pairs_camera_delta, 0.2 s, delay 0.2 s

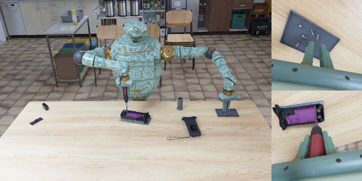R -69 27 1799, 5 86 51, -98 -6 19, 30. L 643 126 1842, 4 87 49, -97 14 -18, 15. Base. Camera 1078, -4 -87 -48

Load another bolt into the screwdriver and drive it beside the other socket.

R: position x=+1 y=+5 z=+3 grip=-30 | L: position x=+0 y=+0 z=+0 | base forward=+0 left=+0 turn_left=+0.0
